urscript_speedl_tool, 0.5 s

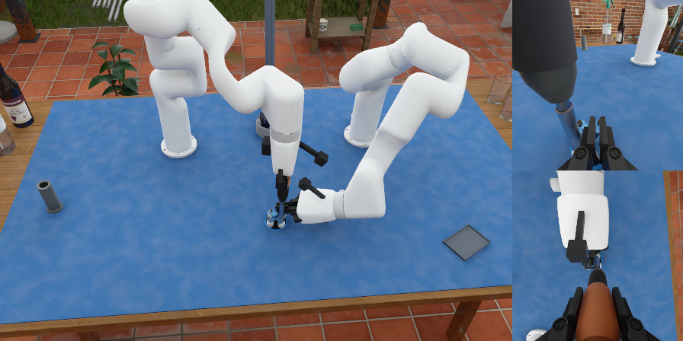R 73 828 800, 1 100 0, -22 0 -98, 38. L 85 986 825, -93 31 21, 22 0 98, 5. Camera 1045, 0 71 70, 100 0 0

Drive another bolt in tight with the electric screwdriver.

speedl(in_tool([0.000, 0.002, 0.012, 0.00, 0.00, 0.00]), a=5) # right
rq_move(175) # right
speedl(in_tool([0.000, 0.000, 0.000, 0.00, 0.00, 0.00]), a=5) # left
rq_move(233) # left
